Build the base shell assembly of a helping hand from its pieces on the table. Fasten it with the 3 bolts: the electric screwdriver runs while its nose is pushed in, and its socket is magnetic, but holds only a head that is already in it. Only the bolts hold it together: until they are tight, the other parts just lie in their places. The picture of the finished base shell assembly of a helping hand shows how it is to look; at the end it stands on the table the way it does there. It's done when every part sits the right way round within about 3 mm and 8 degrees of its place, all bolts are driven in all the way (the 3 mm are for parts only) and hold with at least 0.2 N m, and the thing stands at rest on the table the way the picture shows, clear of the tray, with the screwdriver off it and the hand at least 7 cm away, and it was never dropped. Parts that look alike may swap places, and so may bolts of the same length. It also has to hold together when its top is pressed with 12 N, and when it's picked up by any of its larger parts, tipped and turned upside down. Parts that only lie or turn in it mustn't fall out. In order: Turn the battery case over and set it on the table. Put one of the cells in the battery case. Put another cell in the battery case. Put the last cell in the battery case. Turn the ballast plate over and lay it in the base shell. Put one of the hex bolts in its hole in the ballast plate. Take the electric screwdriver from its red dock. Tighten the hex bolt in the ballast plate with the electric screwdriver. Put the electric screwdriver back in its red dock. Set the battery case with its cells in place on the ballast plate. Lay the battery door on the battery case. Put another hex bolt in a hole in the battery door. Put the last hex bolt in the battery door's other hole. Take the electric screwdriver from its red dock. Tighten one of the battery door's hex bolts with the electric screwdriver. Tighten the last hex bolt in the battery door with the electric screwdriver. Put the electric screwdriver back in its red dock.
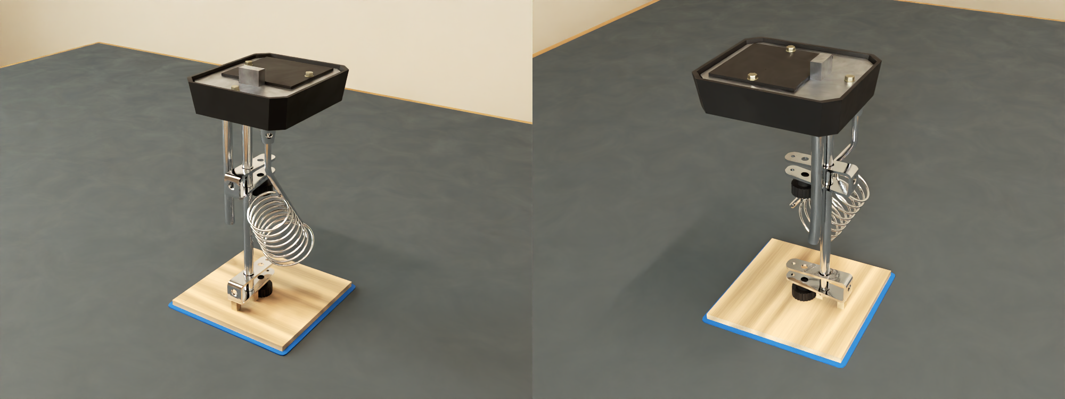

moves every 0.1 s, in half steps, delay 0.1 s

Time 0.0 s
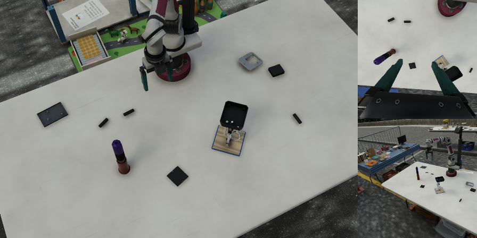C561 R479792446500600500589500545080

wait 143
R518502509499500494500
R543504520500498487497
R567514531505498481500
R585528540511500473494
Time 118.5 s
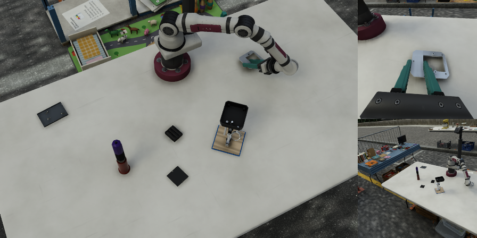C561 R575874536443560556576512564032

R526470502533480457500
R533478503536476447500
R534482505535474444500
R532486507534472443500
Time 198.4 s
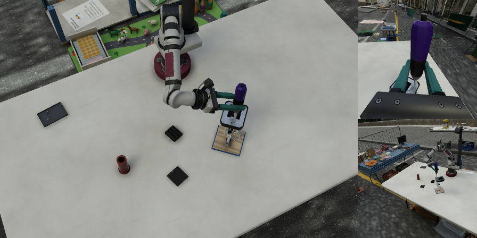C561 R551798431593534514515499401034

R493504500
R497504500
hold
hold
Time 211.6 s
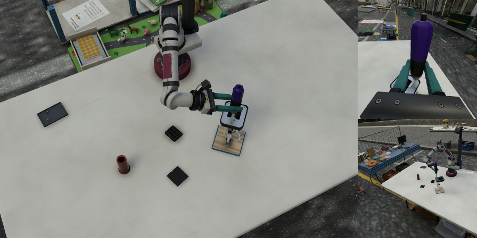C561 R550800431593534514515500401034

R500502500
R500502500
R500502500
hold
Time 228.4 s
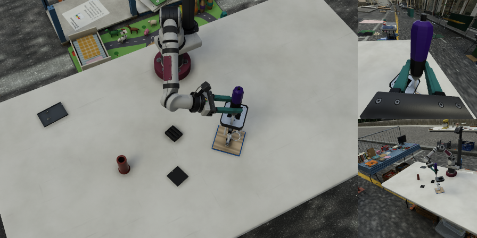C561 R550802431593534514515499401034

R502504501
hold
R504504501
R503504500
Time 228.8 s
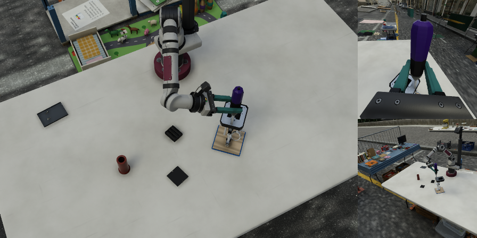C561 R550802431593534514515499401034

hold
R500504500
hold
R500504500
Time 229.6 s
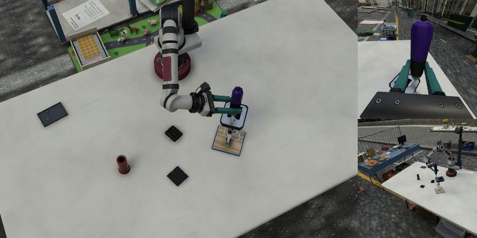C561 R550802431593533514515499401034

R503504502
hold
R503504502
R503504500
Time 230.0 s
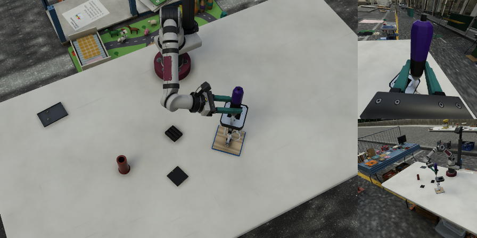C561 R550803431593534514515499401034

hold
hold
R502504501
hold
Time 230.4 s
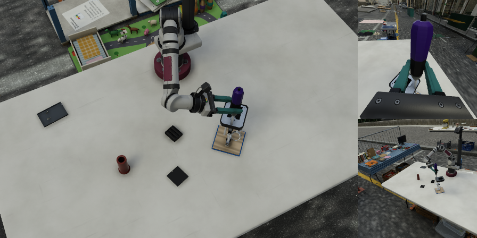C561 R550803431593534514515500401034

hold
hold
hold
hold
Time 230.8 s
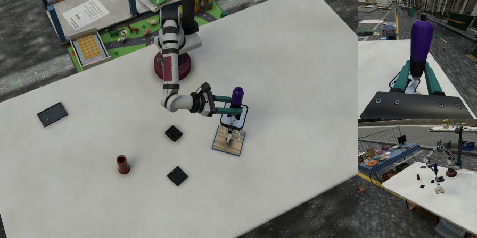C561 R550803431593534515516499401034

hold
hold
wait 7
R502500501
R502494501
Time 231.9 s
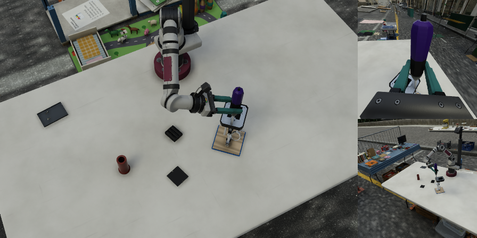C561 R550803431593534514515500401034

R503490502
R499484502500500500500
R482470494498506499500
R461464485497514498500
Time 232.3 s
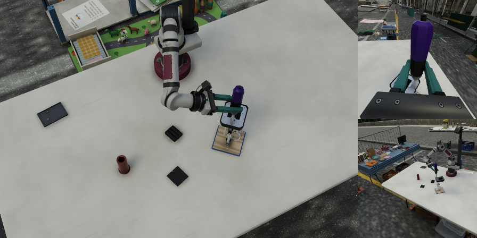C561 R550800431593535514515499401034

R434474475498524496500
R411488468500532497500
R405496466500536497500
R407502464500536497500
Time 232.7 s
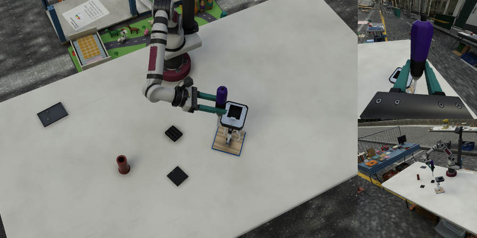C561 R532796424594532491491498400034

R407508467498538499500
R407512470500538500500
R403516472501536498500
R399520474500536500500
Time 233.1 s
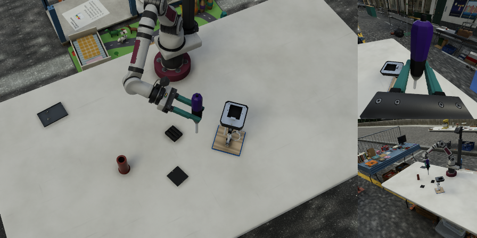C561 R514798418590531468467498406034

R398522472500538500500
R397522470500538500500
R398526472500538500500
R396528478500538503500
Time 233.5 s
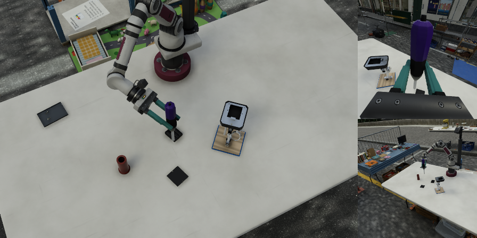C561 R492803411578530445443498418034

R395528480500536503500
R393528479502534501500
R393532479502534501500
R393538479502532504500
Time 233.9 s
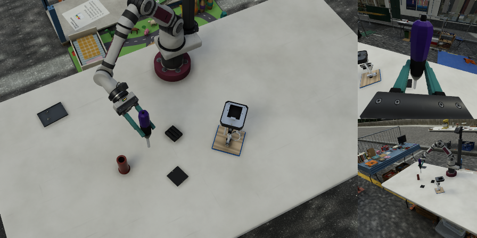C561 R466810406559531425422499438034

R396544481503530502500
R403550482504526501500
R425560486504522501500
R450570490503516500500
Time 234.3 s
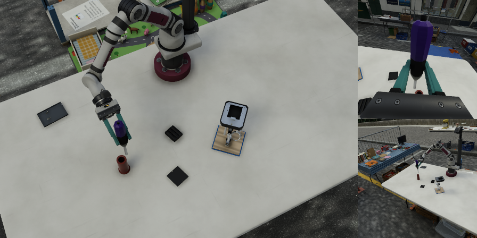C561 R446821402544534417412500453034

R474576495
R493578500
R500574500
R502564501
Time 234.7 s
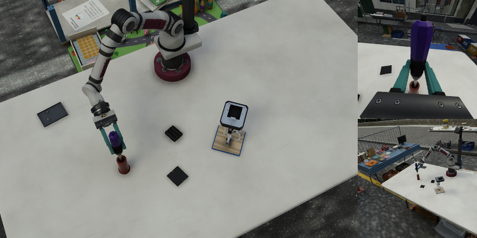C561 R443838402541534415410500456034

R502548501
R502534501
R502522501
R502514501
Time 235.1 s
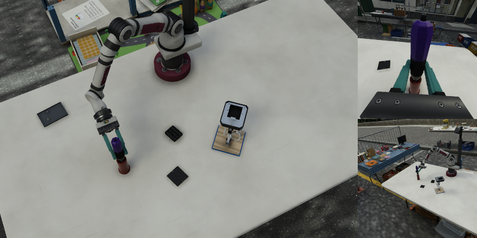C561 R443847402541534416410500456034

R501510498
R501508498
R500506500
R502506501
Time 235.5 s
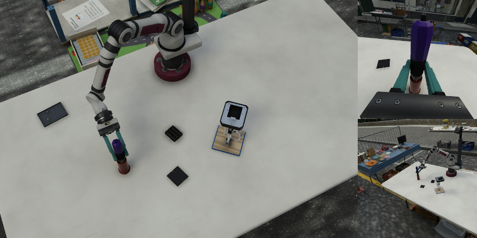C561 R443849402541534416410500456034

R500504500
R500504500
hold
hold
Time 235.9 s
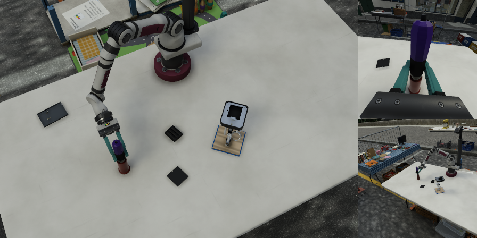C561 R443850402541534415410500456034

hold
hold
R502500501500500500520
hold
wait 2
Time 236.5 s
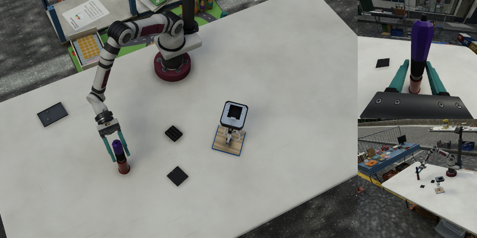C561 R443850402541534415410499456052

hold
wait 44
R499500502
R492492517
R484484538
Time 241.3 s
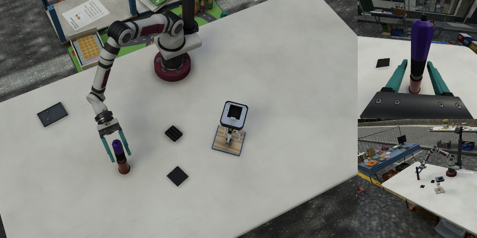C561 R443849403541534415410500456054

R477480553500498503500
R478478559502496507500
R500482566503482525500
R528490572503464545500
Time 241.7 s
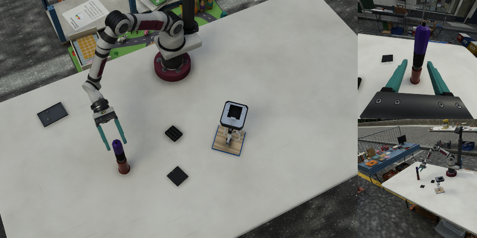C561 R440845416542539418413492452054

R546500565503452555500
R551508552503446555504
R551512539500442553500
R550512530498442552500
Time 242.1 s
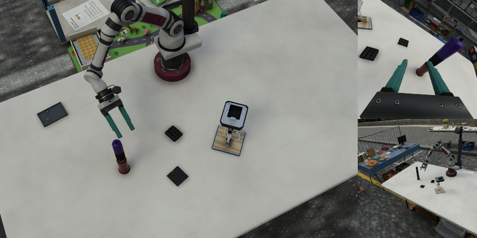C561 R450846428550558435446463425058

R548512526497440550497
R543514526496438548500
R540514523496436545500
R538512519494436544500
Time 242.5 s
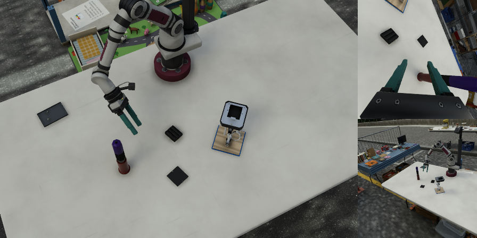C561 R459849433550575456500449414055

R538510516494436541500
R541512516494436538500
R539512515492434537500
R536512512493434535504
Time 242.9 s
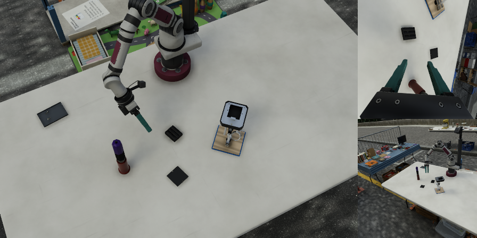C561 R467851436544586472548452427055

R533510513495434534500
R533508513493432532500
R536510512493430530500
R537512511494430528500
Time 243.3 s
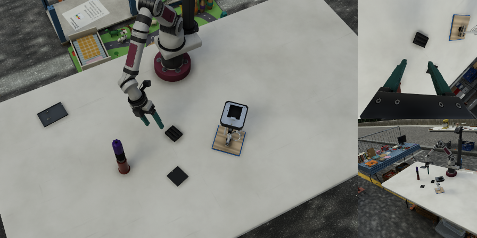C561 R475854439529595488591469472059

R538514509495430526500
R537514508496430525500
R536516510497430523500
R537518511496430522503
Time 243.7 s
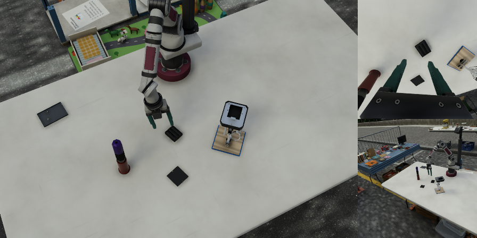C561 R483857441513599496596488525059

R539522512498432519500
R538524509499436517500
R531528506500450513500
R519530505502466507495
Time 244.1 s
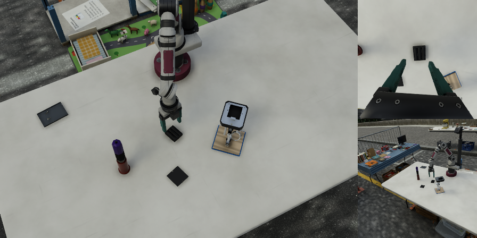C561 R490861443502600499578499563062

R509522502502484504500
R503508500500496500500
hold
hold
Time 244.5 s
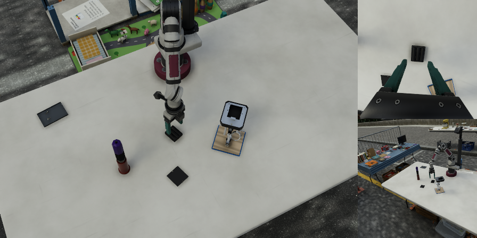C561 R492865443500600500570500571057

hold
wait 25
R499516502
R497540508
R496552509
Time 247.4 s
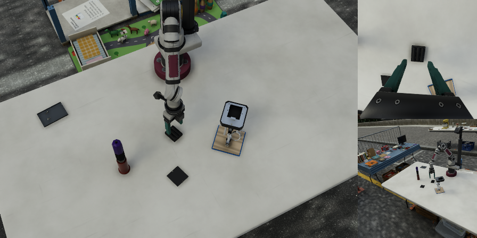C561 R492866444500600500570500571057

R495552506
R496542505
R500528503
R502516501
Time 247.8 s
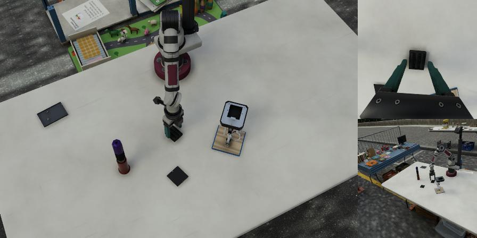C561 R491877445500600500570500571057

R501508498
hold
hold
R500500500500498500460
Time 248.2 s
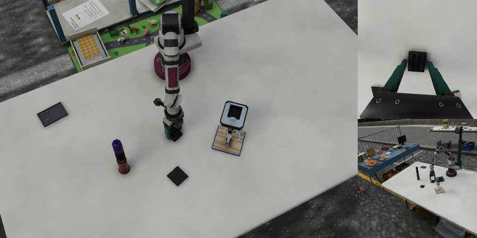C561 R491879445500600500570500571057

R500500500500500500460
R500500500500500500460
R500500500500500500490
R500500500500500500490
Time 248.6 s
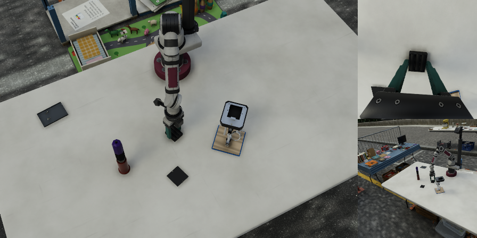C561 R491880445500600500570500571047

R500500500500500500490
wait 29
R500486500500502500500
R503460500500504500500
R508432499500512500500
R516412499502524501500
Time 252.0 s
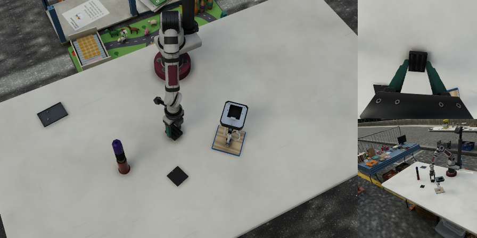C561 R492875445500600499571500570047

R523404500502532501500
R533408500501534498500
R539414505501536498500
R543414510501538498500
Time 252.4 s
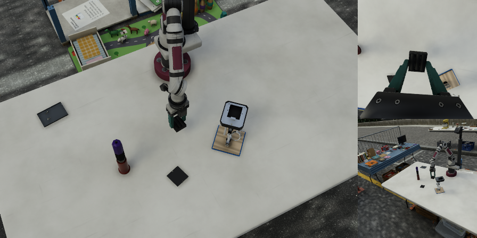C561 R496856445499600499584501554047

R546418512503538500500
R551426509503538500500
R558430507501538498500
R566430503501536498500
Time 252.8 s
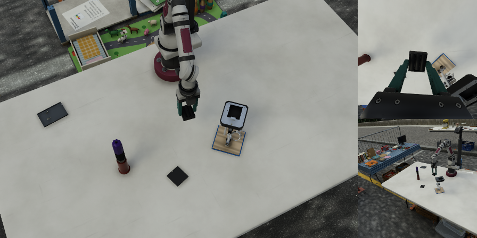C561 R506838447499600499596501528047

R576434500501536498500
R581442499501534498500
R589454495501532498500
R598470487500532497500
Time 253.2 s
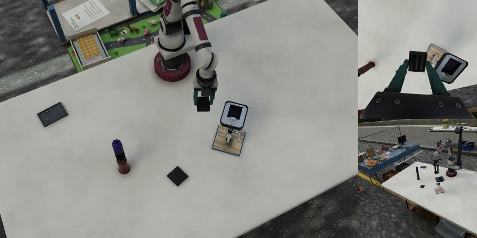C561 R522824447498600500600502501047

R597488478500530497500
R588508467500526497500
R571524463500522497500
R546534470498516496500
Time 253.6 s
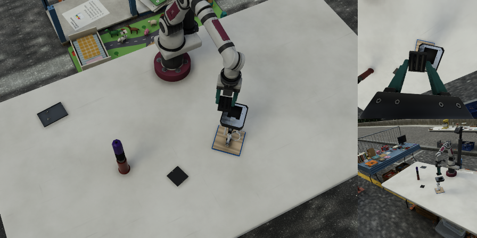C561 R544821442498600501597502477047

R524530478498510496500
R510516490498504499500
hold
hold
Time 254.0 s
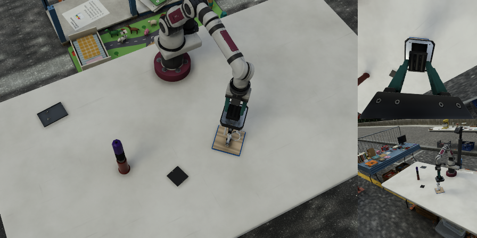C561 R548826438500600500596500471047

hold
hold
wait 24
R504500505501500496500
R508498519504502491500
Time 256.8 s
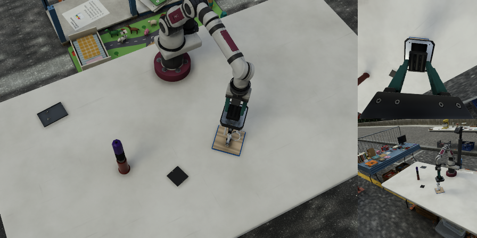C561 R548826439500600500596500471047

R511500526506502489500
R510504523504500488500
R505510516503500492500
R501514508502500497500
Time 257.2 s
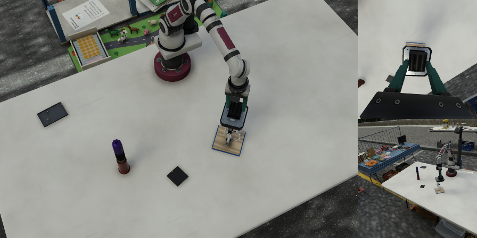C561 R550827443508600503595493471047

R500516503
R498516499
R497512498
R496506495
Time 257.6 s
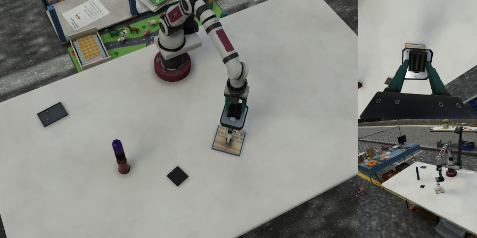C561 R550830444509600504595493471047

R495500496
hold
R496500499
hold
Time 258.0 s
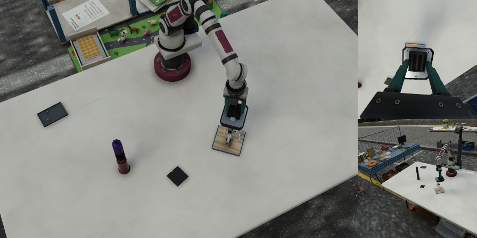C561 R550831443509599504595492471047

R496500499
hold
R496500499
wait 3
R496500499
R495500496
hold
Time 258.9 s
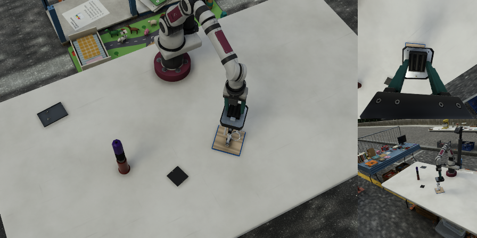C561 R550830443510599504595492471047

R497500498499500502500
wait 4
R497500500498500503500
R497502500498500506500
R497502500498500506500
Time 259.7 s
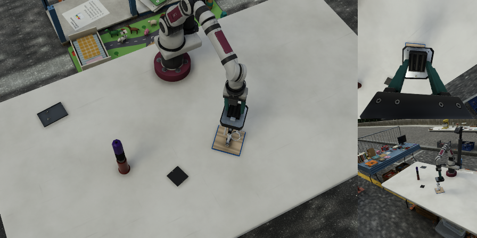C561 R550830443509600503595492470047

R499504502499500504500
R499504502499500504500
R499506502498500506500
R499506502498500506500
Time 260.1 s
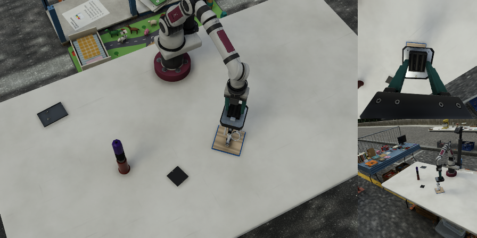C561 R550831443506600502595495470047

R500508500499500504500
R500506500498500506500
R500504500498500506500
R500504500499500504500
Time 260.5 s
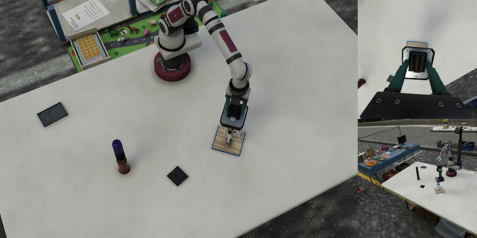C561 R550832443502600500596498471047

R500506500499500504500
R502506501
R502506501
R503504500
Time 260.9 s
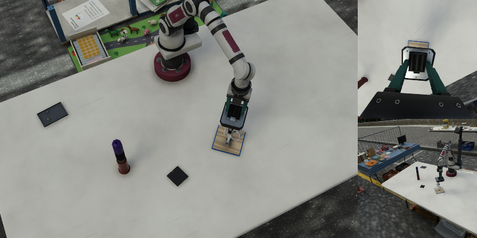C561 R550833443499600500596501471047

R503502500
hold
hold
hold
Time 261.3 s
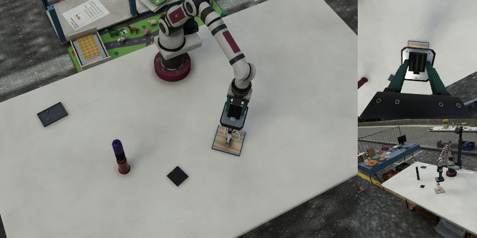C561 R550833443499600500596501471047

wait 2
R503502500498500499514
R503502500498500499506
hold
R500500500
